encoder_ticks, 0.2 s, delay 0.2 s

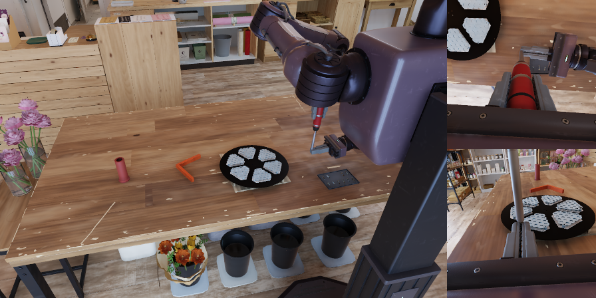R joints 40 31 -89 58 -10 57 -149, 451 -15 880, 0 99 -13, 100 0 0, 2. L joints 104 9 -113 94 -68 12 -6, 451 -6 1055, 0 0 -100, 0 -100 0, 29. Torso joints 873. Base. Camera -520 563 1644, 80 -16 -58, -20 -98 -1
2505,2405,1031,2706,1935,2698,357,2,3226,2150,765,3117,1269,2180,1983,29,873,0,0,2048

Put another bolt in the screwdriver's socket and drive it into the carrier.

2504,2405,1033,2706,1935,2701,357,0,3218,2151,759,3114,1276,2172,1980,0,873,0,0,2048
